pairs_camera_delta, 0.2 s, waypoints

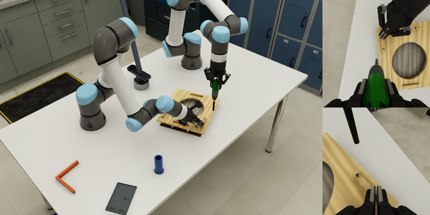R 204 77 1617, 69 35 63, 36 60 -72, 3. L 274 -115 1541, 3 77 64, -85 -31 42, 30. Camera 1202, -3 -76 -65

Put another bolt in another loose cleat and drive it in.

R: position x=+1 y=+6 z=+5 rotation rx=+0.1 ry=+0.1 rz=+0.1 grip=+4 | L: position x=-35 y=+11 z=-5 rotation rx=+0.0 ry=-0.1 rz=+0.1 grip=-12
